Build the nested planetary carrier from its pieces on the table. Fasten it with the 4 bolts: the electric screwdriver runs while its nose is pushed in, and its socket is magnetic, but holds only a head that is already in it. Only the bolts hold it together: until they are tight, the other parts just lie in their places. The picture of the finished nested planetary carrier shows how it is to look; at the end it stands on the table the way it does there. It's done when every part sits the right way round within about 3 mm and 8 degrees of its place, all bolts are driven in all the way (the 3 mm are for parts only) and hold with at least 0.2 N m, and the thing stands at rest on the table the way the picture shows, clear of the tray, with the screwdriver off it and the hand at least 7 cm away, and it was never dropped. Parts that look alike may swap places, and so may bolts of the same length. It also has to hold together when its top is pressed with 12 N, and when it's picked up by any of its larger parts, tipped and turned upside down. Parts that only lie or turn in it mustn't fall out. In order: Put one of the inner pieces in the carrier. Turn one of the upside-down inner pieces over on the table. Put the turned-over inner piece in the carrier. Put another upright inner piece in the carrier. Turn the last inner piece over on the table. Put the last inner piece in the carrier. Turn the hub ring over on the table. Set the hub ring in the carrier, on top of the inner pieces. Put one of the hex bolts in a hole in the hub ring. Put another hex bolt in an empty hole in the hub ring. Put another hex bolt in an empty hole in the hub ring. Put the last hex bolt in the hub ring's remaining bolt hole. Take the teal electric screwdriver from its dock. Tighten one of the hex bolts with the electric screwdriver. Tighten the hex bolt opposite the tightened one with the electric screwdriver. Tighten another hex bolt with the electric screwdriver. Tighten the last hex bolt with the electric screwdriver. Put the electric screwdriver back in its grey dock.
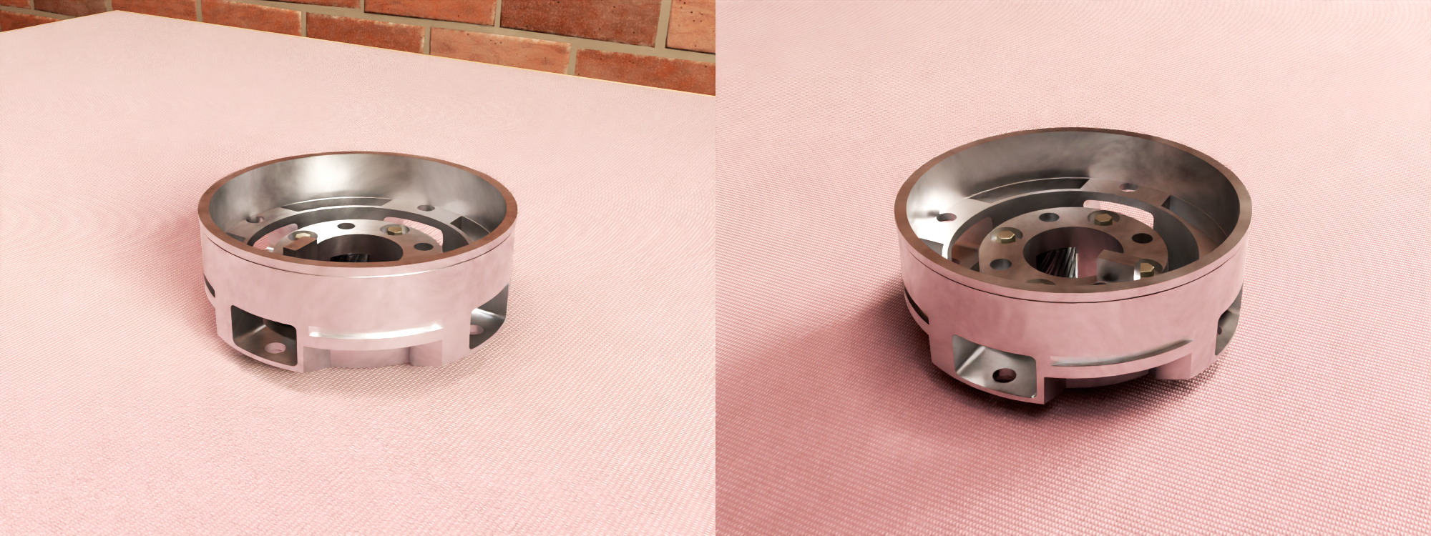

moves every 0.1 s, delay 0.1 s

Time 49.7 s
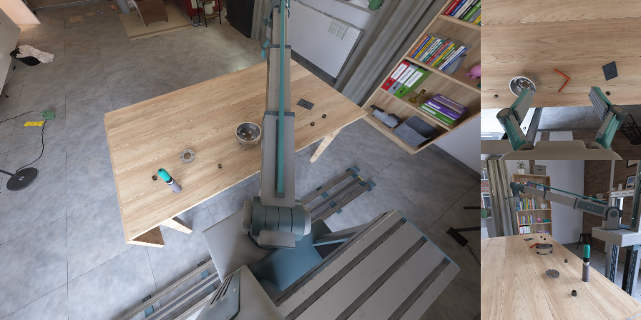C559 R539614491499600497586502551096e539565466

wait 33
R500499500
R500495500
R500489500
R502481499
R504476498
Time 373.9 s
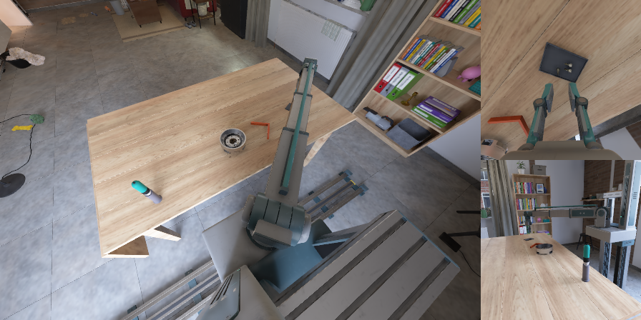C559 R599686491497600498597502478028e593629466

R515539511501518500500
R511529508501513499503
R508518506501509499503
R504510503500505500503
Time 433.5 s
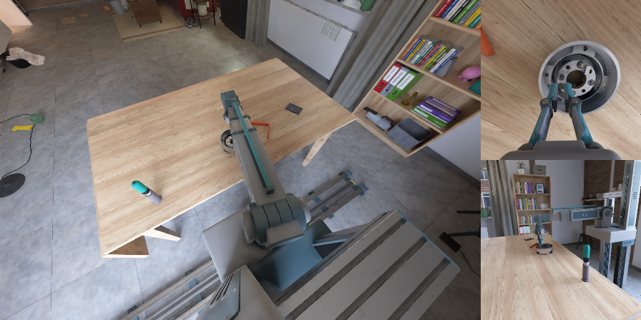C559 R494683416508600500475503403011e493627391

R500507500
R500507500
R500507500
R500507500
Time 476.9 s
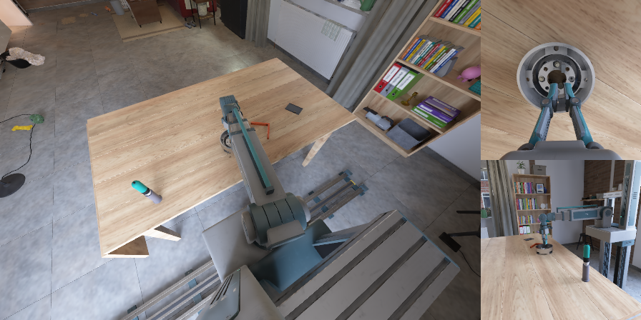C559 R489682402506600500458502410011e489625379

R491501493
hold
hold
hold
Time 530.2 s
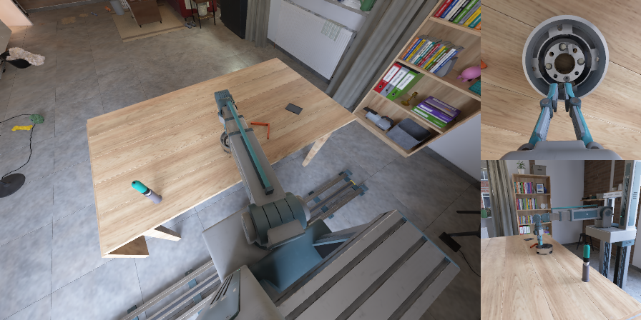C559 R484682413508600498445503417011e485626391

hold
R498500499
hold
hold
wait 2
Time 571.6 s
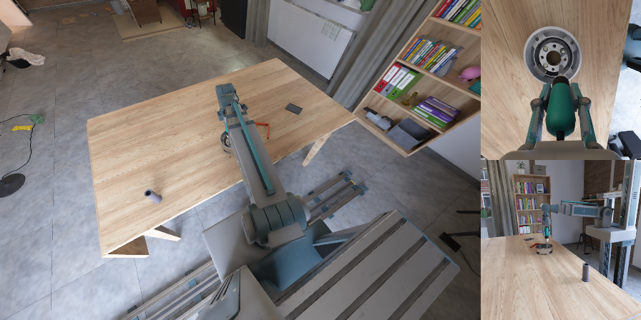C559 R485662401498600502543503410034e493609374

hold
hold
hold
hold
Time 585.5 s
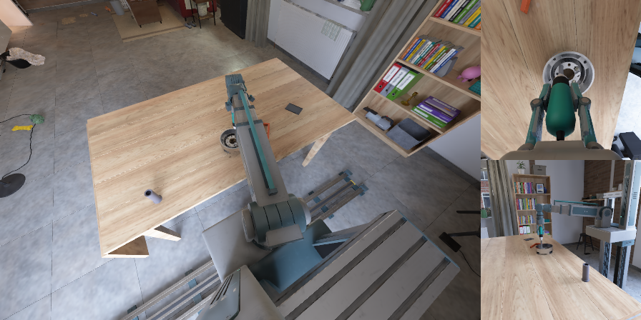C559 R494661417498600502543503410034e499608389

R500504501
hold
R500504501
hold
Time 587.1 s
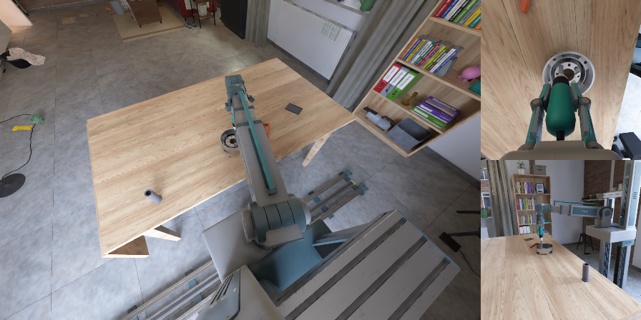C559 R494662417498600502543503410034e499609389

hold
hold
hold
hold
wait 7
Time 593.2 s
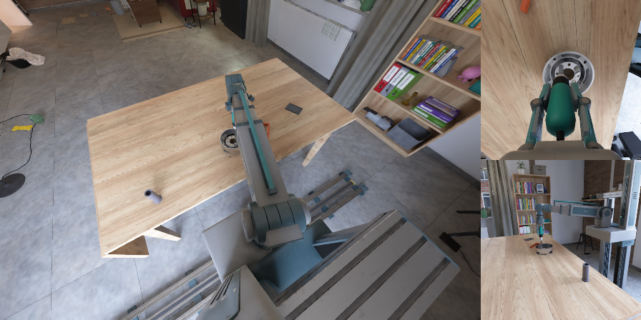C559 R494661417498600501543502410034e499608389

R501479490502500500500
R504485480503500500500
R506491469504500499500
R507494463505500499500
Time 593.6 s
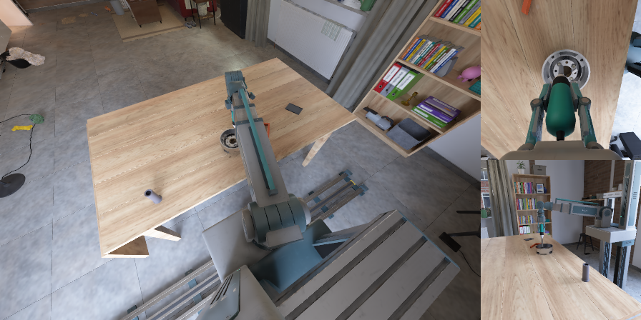C559 R495655412497600504543505410034e500603383

R506498464505500498500
R505503472
R503508483
R502509491
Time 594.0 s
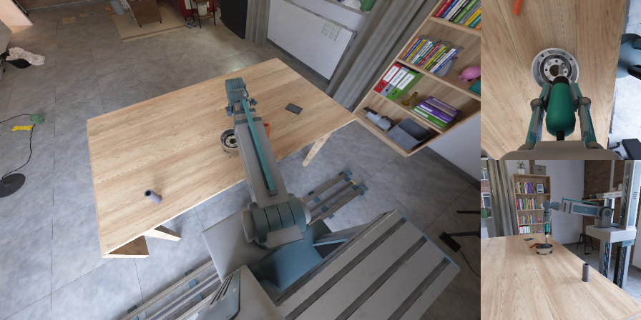C559 R496656402499600509543508410034e501604371

R501507496
hold
hold
hold
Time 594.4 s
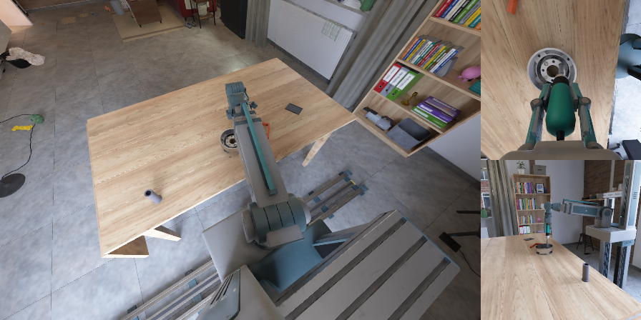C559 R497658401499600509543508410034e502606370

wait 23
R500500500501500500500
R500502500
R500503500
R499504500
R499504499
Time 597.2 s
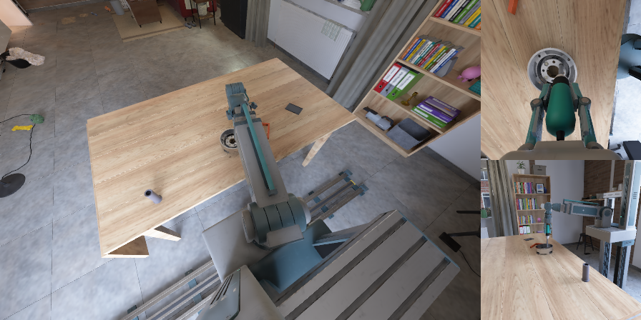C559 R497658401499600509543509410034e501607370

R499505500
R500506500
R500505500
hold
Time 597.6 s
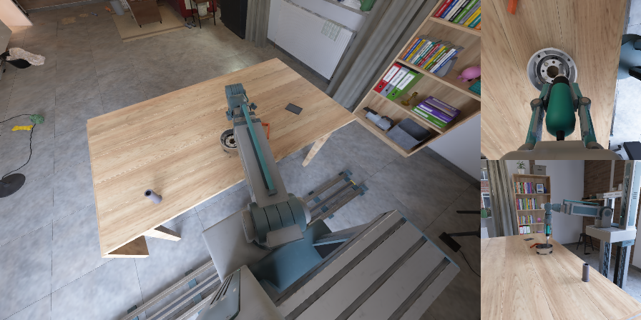C559 R496659401500600509543509410034e501608370

R500502499
R500502500
hold
R500502502498500501500
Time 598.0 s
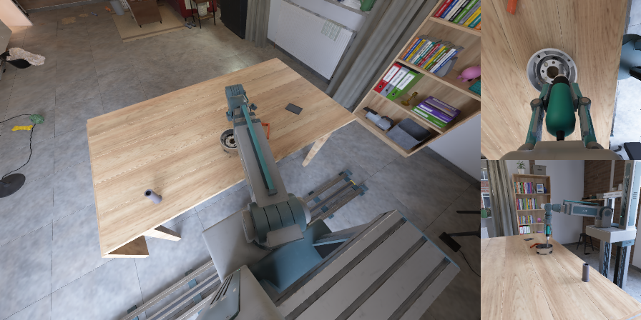C559 R497660401500600510543509410034e501608369

R501502504497500501500
R501502506496500501500
R501502506495500502500
R501502506495500502500
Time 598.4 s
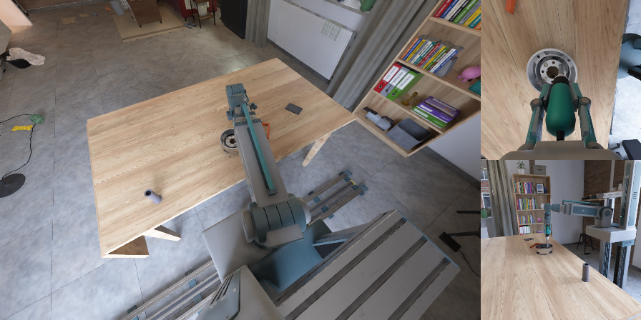C559 R497660402499600507543507410034e502608373

R501503506
R501503505497500501500
R501504503498500501500
hold
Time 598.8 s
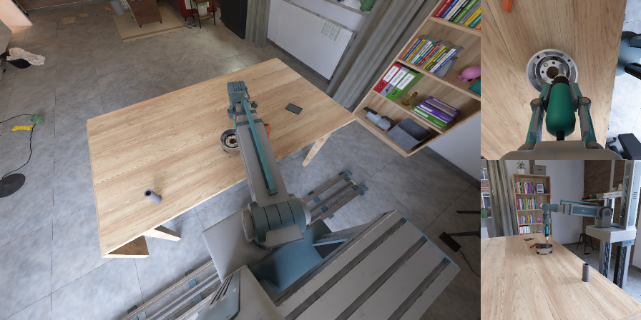C559 R497660404498600502542503410034e502608377

R500504501
hold
hold
R500503500
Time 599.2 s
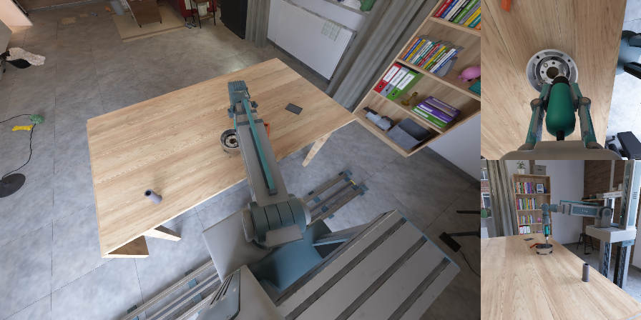C559 R498661404497600502542503409034e503608377

R500504500
hold
hold
hold
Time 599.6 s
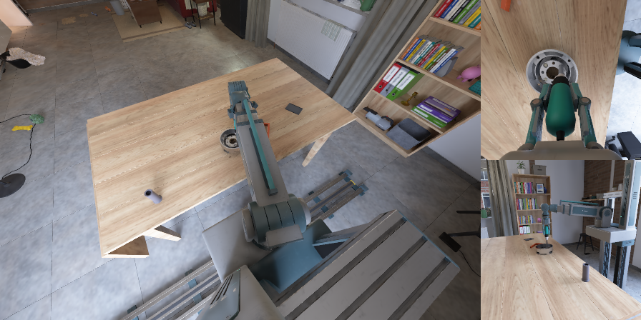C559 R498661404497600502542503409034e503608377

R500503500
hold
R500504500
hold
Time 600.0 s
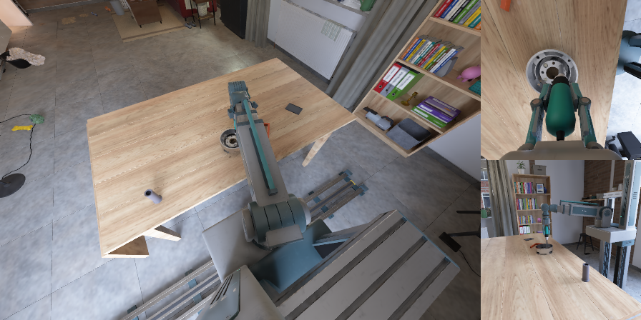C559 R498661404497600502542503409034e503609377

hold
hold
hold
R500504500
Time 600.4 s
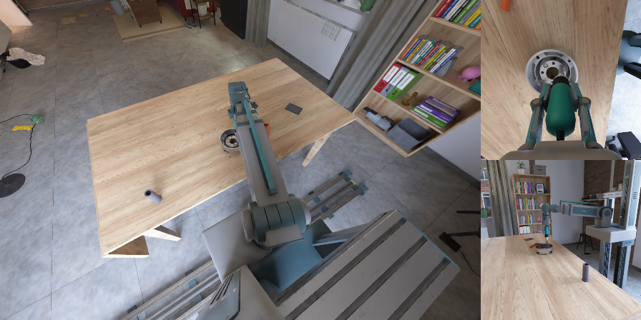C559 R498661404497600502542503409034e503609377

hold
hold
hold
hold
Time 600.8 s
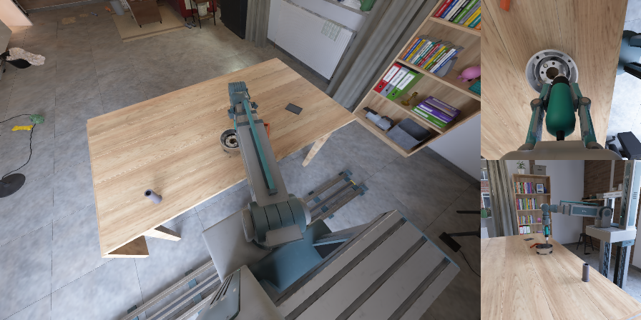C559 R498662404497600502542503409034e503609377

hold
hold
hold
hold
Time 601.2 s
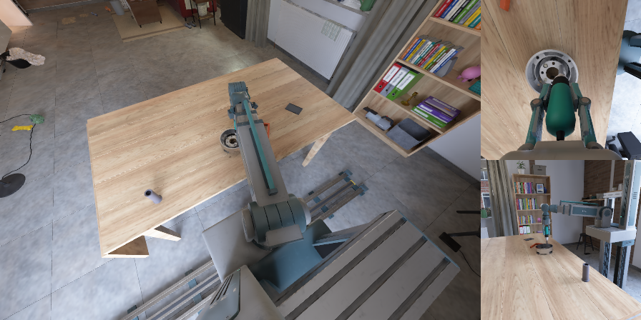C559 R498662404497600502543503410034e503609377

hold
hold
hold
hold
hold
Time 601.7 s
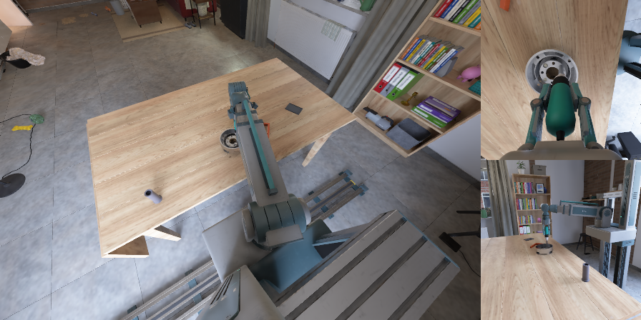C559 R498662404497600502542503410034e503609377

hold
hold
hold
hold
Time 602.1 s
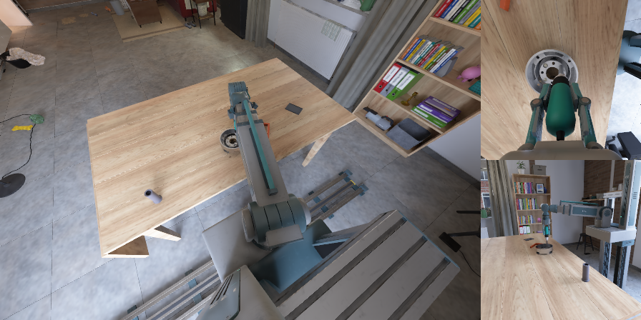C559 R498662404497600502542503410034e503609377

hold
hold
hold
hold
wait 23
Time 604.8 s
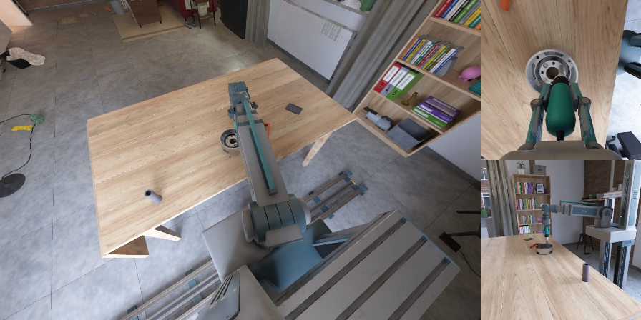C559 R498662404497600502542503409034e503609377

hold
hold
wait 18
R500500500
R500496501
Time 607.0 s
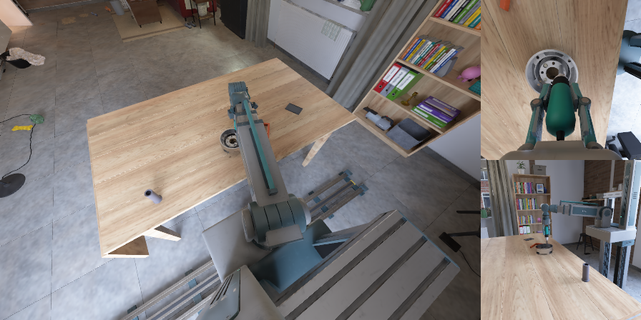C559 R498662404497600502542503409034e503609377

R500489501
R499482501
R494480504500500501500
R488482507501500502500
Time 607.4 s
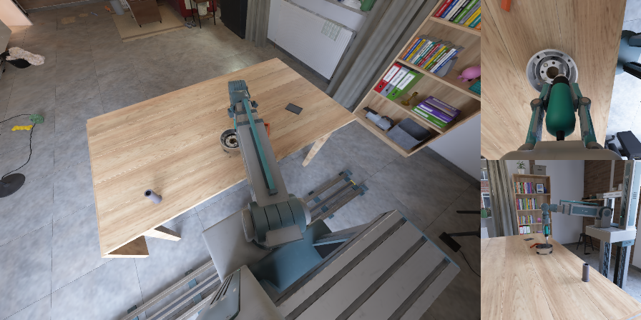C559 R498658404497600502542503409034e503605377

R479489513501500504500
R471493519501500505500
R470497519502500505500
R474500517501500505500
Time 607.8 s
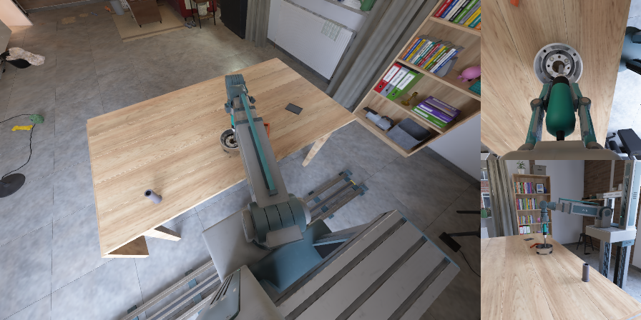C559 R491655409493600503542505409034e498603382

R483504511
R490508507
R495507503501500501500
R498505501
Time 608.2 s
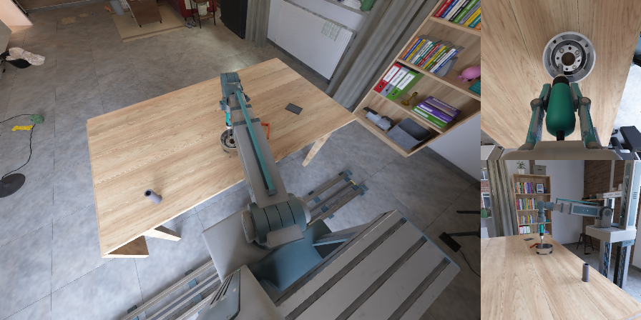C559 R485657412490599503542507410034e496605384

hold
hold
hold
hold
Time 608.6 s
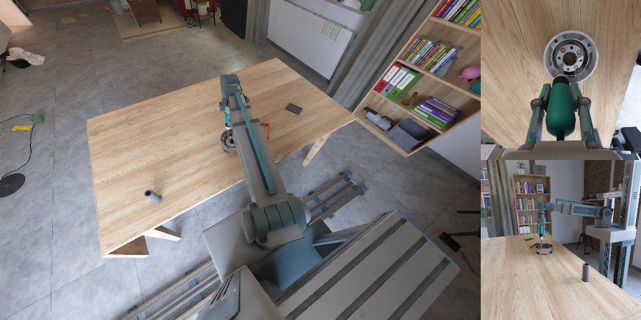C559 R485658412490599504542508410034e496606384

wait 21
R500500500
R500501500
R500503500
R500503499
R500504499
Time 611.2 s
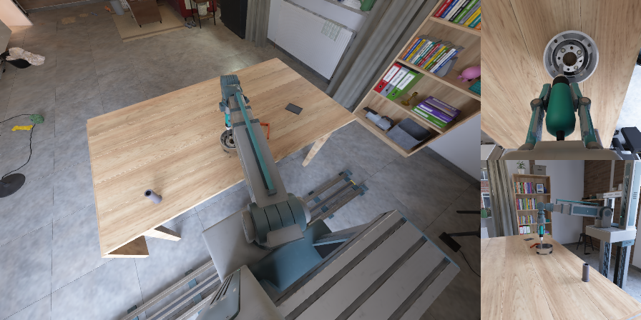C559 R485659412490599504542508410034e496606384

R500504500
R500505500
R500505500
R500505500
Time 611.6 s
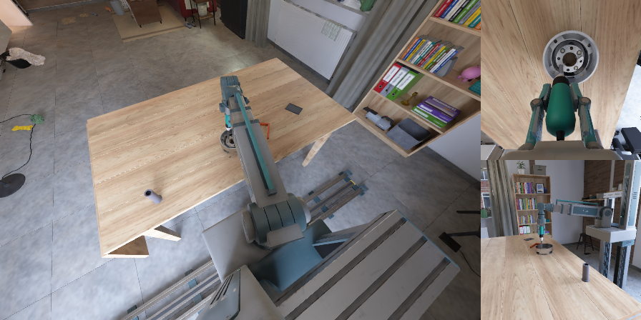C559 R485659412490599504542508410034e496607384

hold
hold
R500502500
R498502500499500499500
R496502501499500498500
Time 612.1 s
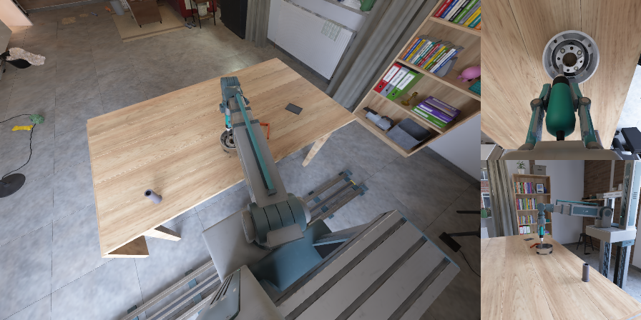C559 R485660412489599504542508410034e495608384

R495502501499500496500
R494502501499500496500
R493502501499500496500
R494502502498500496500
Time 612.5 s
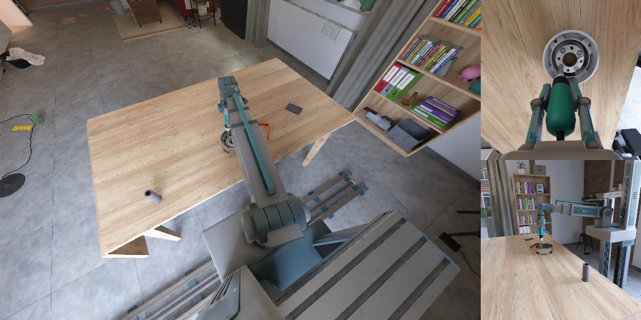C559 R483660413493600503542506410034e492608385

R495503502
R496503502499500498500
R498503501
R499503500
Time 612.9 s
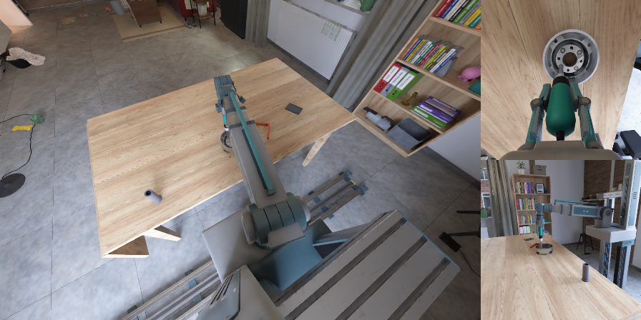C559 R482660413497600502543503410034e489608386

hold
R500503500
hold
R500503501
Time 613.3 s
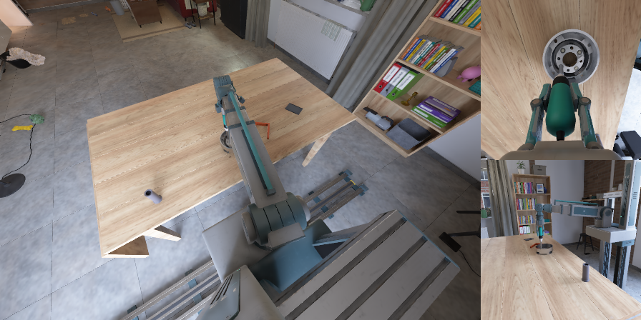C559 R482661413497600502543503410034e489608386

R500504501
hold
hold
R499503500
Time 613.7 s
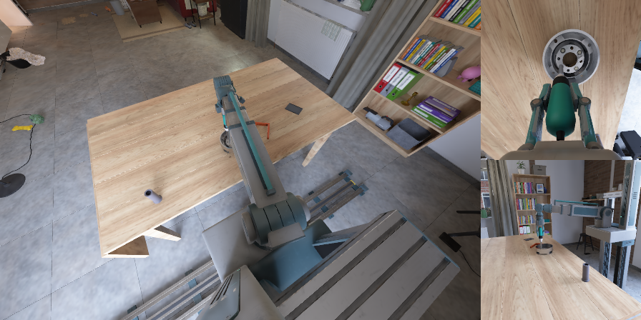C559 R482661413497600502543503410034e489608387

R500504500
hold
hold
hold
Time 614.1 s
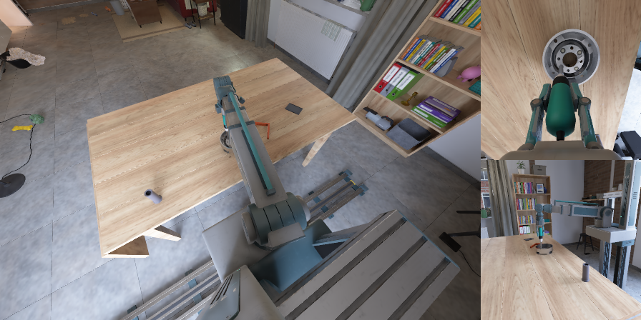C559 R482661413497600502543503410034e489608386

hold
R500503500
hold
R500504500
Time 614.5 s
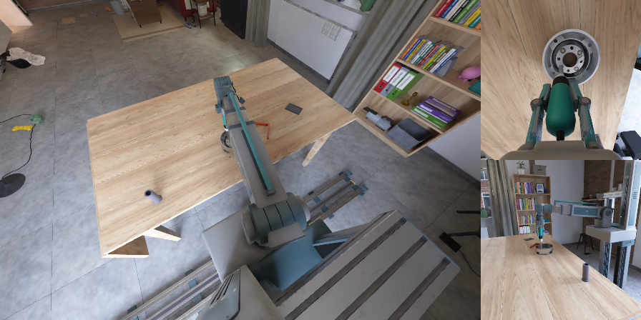C559 R482662413497600502543503410034e489609386

hold
hold
hold
hold
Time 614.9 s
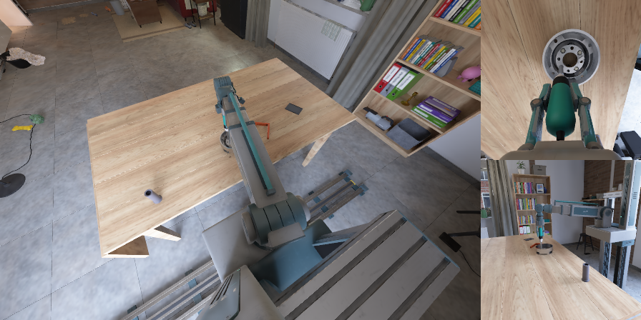C559 R482662413497600502543503410034e489609386

hold
hold
hold
hold
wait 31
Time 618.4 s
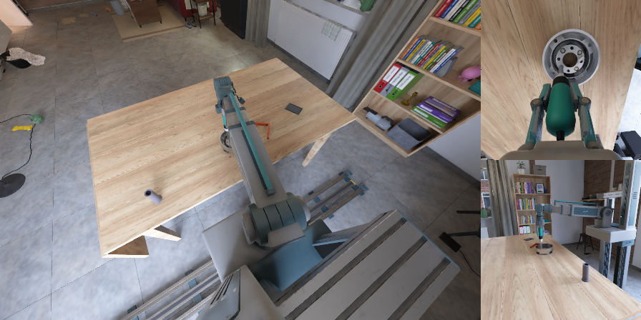C559 R482662413497600502543503410034e489609386

hold
hold
hold
hold
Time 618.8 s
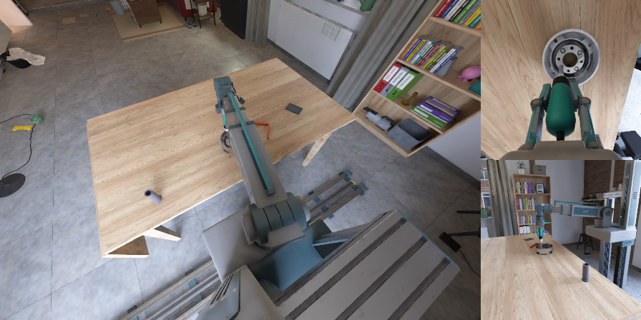C559 R482662413497600502543503410034e489609386

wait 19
R500501500
R500497500
R500490500
R499482500
R500469500
